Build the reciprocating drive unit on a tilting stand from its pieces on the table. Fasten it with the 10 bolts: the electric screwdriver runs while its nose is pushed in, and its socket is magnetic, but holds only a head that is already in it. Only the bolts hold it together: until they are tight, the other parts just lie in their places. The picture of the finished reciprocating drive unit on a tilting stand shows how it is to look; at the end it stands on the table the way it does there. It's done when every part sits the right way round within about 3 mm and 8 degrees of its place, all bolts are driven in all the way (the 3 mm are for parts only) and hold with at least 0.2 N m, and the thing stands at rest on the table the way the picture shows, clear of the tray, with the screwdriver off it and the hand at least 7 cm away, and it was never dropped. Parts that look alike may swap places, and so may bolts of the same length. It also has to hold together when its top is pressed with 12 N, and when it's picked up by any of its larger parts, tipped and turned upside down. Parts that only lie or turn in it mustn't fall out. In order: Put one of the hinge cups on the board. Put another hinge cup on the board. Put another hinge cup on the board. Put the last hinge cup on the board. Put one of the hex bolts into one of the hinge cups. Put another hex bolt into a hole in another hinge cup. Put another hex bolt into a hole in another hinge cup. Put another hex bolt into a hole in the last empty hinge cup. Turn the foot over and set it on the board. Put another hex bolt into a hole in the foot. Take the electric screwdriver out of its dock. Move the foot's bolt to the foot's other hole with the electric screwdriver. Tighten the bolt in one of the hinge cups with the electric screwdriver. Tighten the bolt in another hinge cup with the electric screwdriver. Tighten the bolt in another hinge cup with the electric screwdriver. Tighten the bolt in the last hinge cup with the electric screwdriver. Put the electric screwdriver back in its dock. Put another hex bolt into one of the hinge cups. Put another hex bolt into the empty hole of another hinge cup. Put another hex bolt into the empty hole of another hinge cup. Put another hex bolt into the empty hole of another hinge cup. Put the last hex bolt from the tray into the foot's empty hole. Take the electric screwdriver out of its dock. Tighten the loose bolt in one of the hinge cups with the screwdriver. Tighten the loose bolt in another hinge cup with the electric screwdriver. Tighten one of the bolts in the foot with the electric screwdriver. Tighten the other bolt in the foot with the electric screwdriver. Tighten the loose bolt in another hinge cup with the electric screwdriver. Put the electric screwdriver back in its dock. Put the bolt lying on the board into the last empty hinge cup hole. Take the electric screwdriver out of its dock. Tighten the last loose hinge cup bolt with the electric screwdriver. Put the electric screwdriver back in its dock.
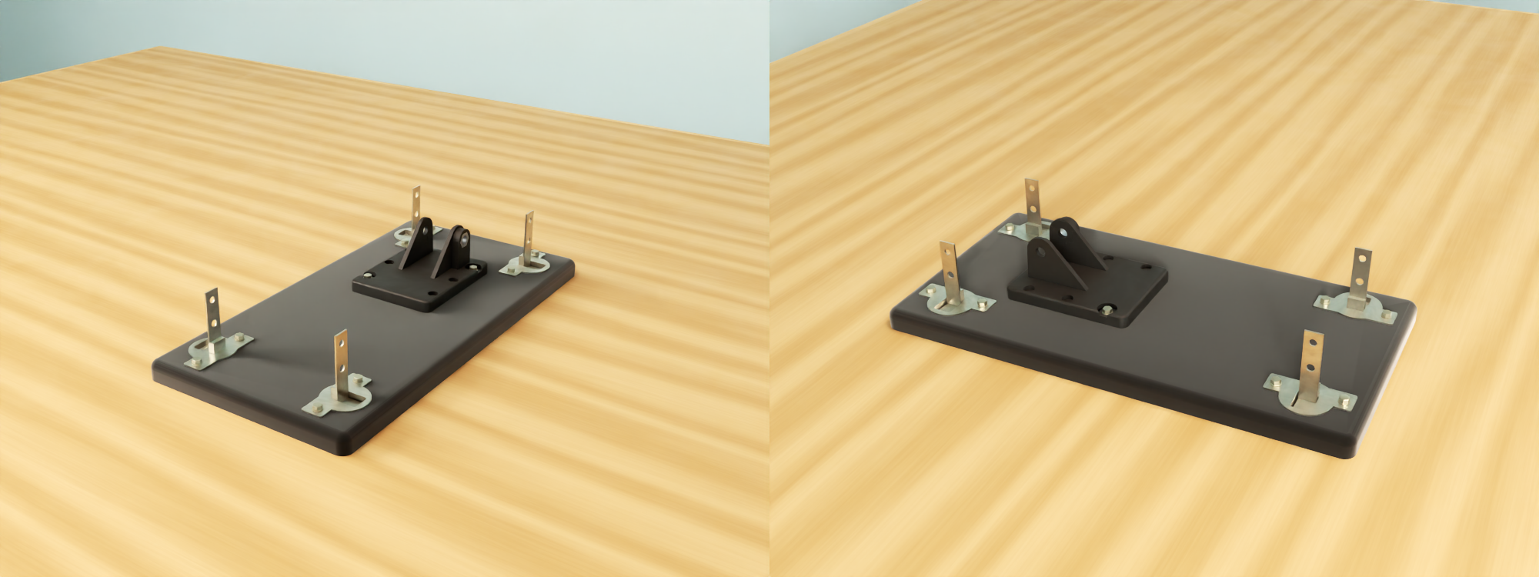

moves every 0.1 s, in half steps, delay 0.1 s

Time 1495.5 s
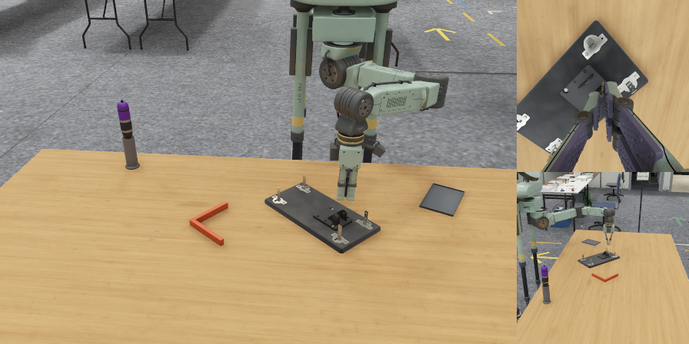C531 R553665508500600499479500402005e620620567

R412478532500568500500
R403492536500568500500e449496473
R396502538500568500500
R396502538502570500500
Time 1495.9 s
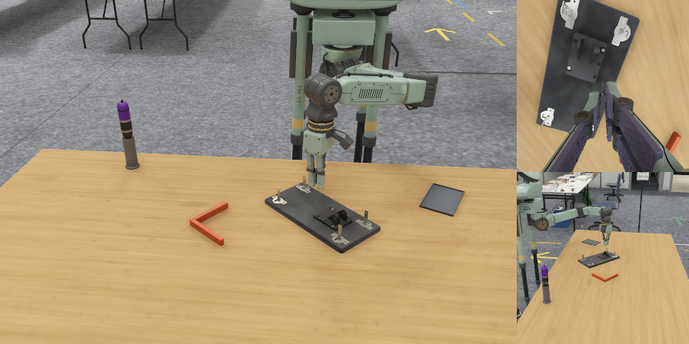C531 R532662517501600500431500427005e610619562

R394500538500570500500e433500471
R394500536500568500500
R394500536500566500500
R394500536501568502500e421502478
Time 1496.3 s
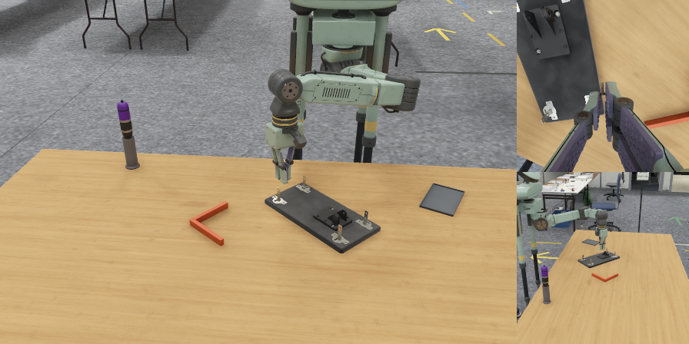C531 R513662524501600500407501463005e594619556

R399502535500568502500
R401508535500568502500
R405522534500568502500e424512490
R415542528500568500500
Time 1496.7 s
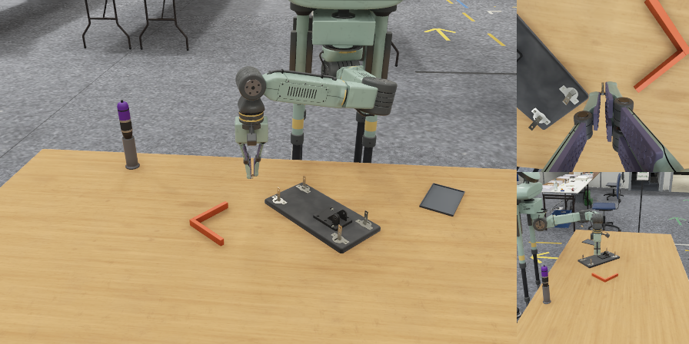C531 R490665532500600500401500517005e578621553

R425564521500568500500
R436578517500564502500e452540494
R447582514500560502500
R464570514500546502500
